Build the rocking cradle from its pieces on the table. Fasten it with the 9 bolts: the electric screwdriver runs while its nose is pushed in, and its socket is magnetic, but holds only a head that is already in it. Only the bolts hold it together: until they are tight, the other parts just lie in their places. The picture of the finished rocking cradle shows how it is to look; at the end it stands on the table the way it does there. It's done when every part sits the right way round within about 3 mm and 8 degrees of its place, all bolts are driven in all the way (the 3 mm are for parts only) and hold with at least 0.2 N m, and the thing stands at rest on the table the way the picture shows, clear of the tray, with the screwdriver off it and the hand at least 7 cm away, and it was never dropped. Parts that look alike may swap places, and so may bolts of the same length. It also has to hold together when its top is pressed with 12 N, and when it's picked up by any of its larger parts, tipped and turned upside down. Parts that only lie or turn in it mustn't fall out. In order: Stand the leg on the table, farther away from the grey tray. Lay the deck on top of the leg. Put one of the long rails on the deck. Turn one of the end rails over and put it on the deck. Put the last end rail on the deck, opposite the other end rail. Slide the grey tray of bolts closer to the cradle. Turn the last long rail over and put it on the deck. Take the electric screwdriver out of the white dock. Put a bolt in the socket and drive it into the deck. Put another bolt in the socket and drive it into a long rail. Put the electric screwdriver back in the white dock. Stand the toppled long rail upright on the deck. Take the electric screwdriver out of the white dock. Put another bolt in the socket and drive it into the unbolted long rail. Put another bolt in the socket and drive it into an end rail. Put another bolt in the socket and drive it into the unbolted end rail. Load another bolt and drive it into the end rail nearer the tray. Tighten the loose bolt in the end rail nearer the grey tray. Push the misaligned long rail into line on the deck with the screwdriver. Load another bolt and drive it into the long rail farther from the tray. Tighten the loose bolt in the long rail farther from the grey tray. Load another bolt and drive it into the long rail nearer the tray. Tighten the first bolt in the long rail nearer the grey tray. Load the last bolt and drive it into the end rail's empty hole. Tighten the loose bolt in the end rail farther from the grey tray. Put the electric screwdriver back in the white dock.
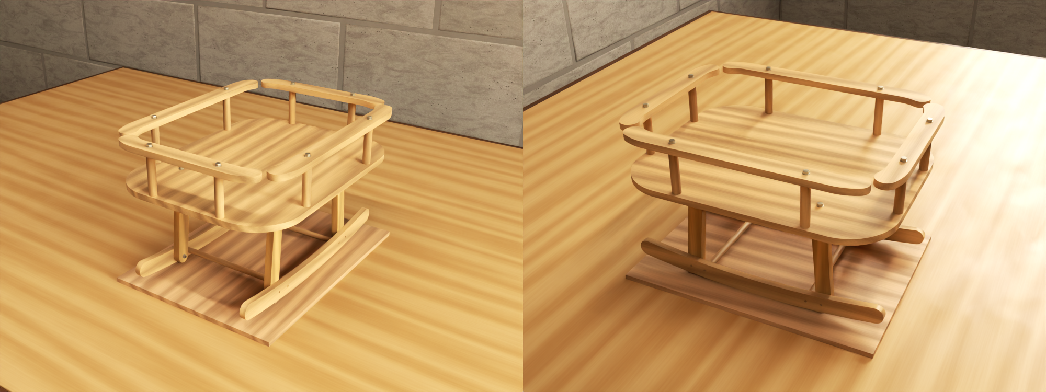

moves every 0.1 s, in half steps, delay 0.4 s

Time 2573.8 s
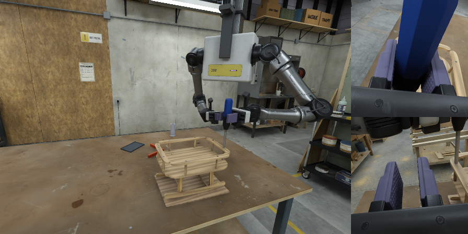C515 R565555473534483407406499466022e550552596 L550543421413502451451500587032e672538448

hold
hold
hold
hold
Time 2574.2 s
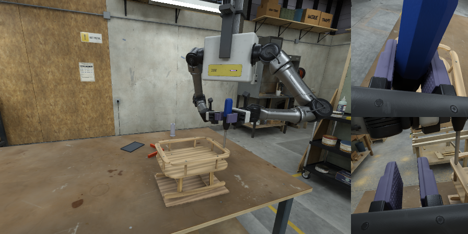C515 R565555473534483407406499466022e550552596 L550543421413502451451500587032e672538448

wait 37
L500504500
L499506501
L499508501
hold
L497506500
hold
L500504500
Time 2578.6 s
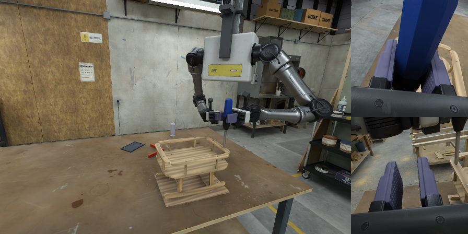C515 R565555473534483407406499466022e550552596 L550543421413502451451500587032e671539448

hold
hold
hold
L501504501
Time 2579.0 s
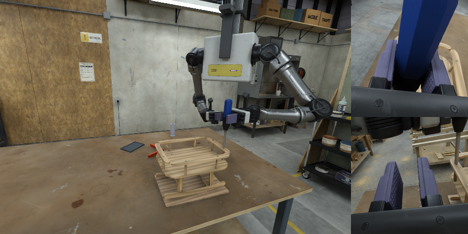C515 R565555473534483407406499466022e550552596 L549544421413502451451500587032e671539448

hold
L499506501
hold
hold
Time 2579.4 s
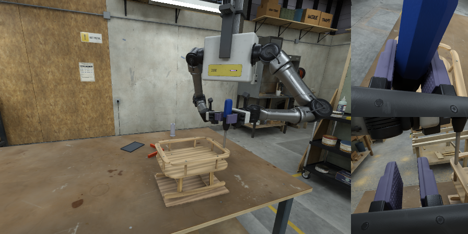C515 R565555473534483407406499466022e550552596 L550544421413502451451500587032e671539448

hold
hold
hold
L500506500
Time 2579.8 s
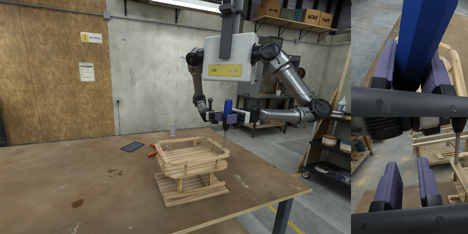C515 R565555473534483407406499466022e550552596 L550544421413502451451500587032e671539449

hold
hold
L499504501
hold
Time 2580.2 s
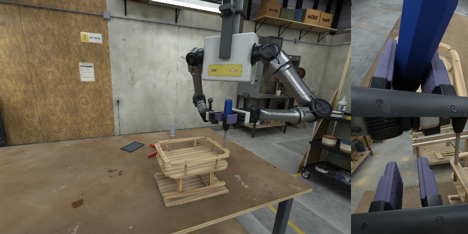C515 R565555473534483407406499466022e550552596 L550544421413502451451500587032e671539449

hold
hold
hold
L501506501
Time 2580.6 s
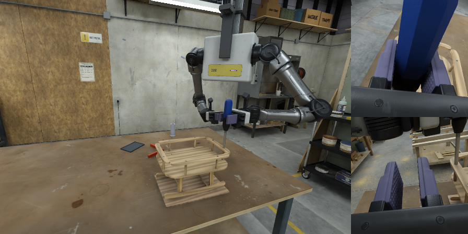C515 R565555473534483407406499466022e550552596 L550544421413502451451500587032e671539449

hold
hold
L499504501
hold
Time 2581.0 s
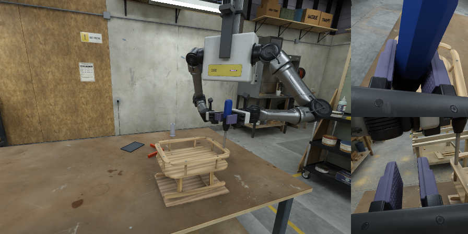C515 R565555473534483407406499466022e550552596 L550544421413502451451500587032e671539449

L499506501
hold
hold
hold
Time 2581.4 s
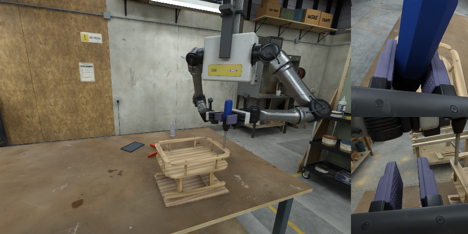C515 R565555473534483407406499466022e550552596 L550544421413502451451500587032e671539449

hold
hold
hold
hold
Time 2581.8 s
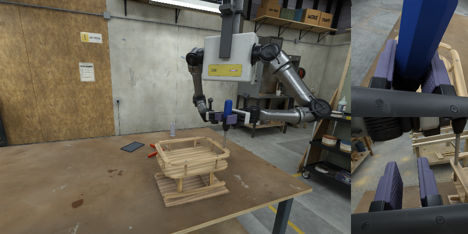C515 R565555473534483407406499466022e550552596 L550545421413502451451500587032e671539449

hold
hold
hold
hold
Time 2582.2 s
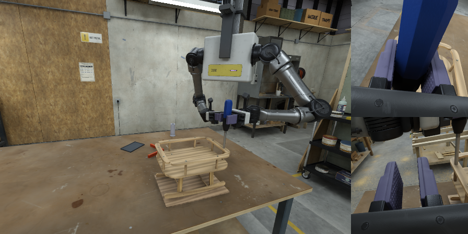C515 R565555473534483407406499466022e550552596 L550545421413502451451500587032e671539449

hold
hold
hold
hold
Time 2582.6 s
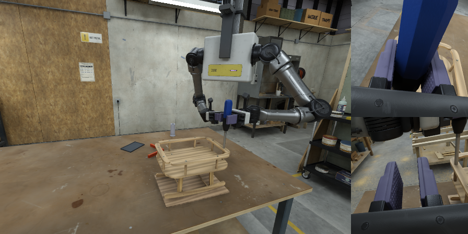C515 R565555473534483407406499466022e550552596 L550545421413502451451500587032e671539449

hold
hold
hold
hold
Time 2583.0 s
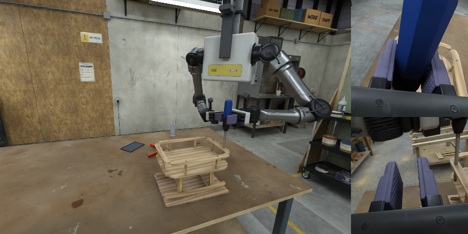C515 R565555473534483407406499466022e550552596 L550545421413502451451500587032e671539449

hold
hold
hold
hold
